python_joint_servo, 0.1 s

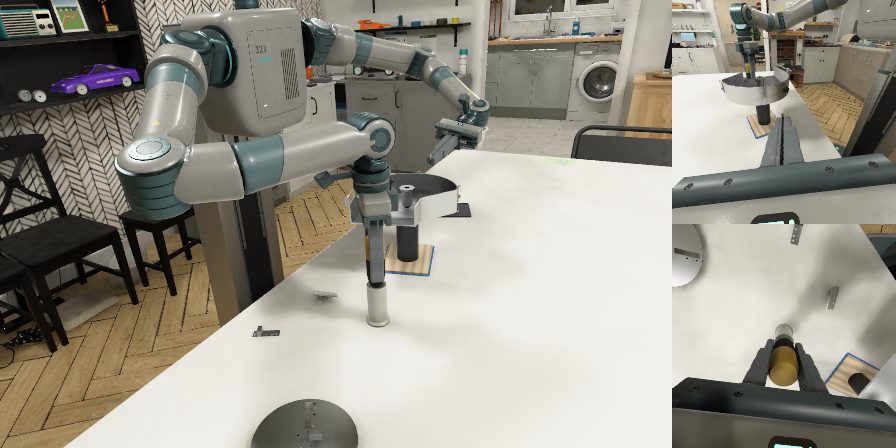R joints 62 50 -72 112 -108 93 21, 549 -278 119, 0 0 -100, -61 79 0, 36. L joints 58 68 -85 102 -25 59 -98, 458 223 182, -17 -94 -30, -98 13 14, 2. Torso joints 744. Base. Camera 925 -927 563, -52 74 -42, 83 55 -8
right.servo_j([1.089, 0.871, -1.249, 1.947, -1.881, 1.630, 0.364])
right.gripper.move(0.036)
left.servo_j([1.004, 1.186, -1.491, 1.775, -0.444, 1.035, -1.704])
left.gripper.move(0.002)
torso.move(0.744)
base.move(0.000, 0.000, 0.000)

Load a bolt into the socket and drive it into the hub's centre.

right.servo_j([1.088, 0.872, -1.247, 1.947, -1.878, 1.626, 0.363])
right.gripper.move(0.000)
left.servo_j([0.924, 1.164, -1.418, 1.729, -0.329, 1.110, -1.921])
left.gripper.move(0.000)
